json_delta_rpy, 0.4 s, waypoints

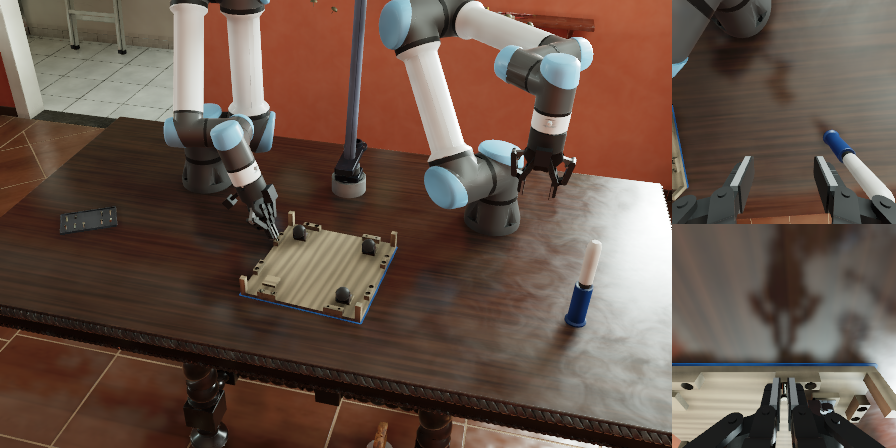R 329 -128 51, 4 37 -93, -100 9 0, 6. L 329 504 276, 0 0 -100, 9 100 0, 56. Camera 1724 401 1075, -80 -20 -56, -25 97 1

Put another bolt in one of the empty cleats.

{"right": {"position": {"x": 0.4, "y": 0.4, "z": -1.8}, "grip": 0.00}, "left": {"position": {"x": 0.1, "y": 0.1, "z": 0.0}}}
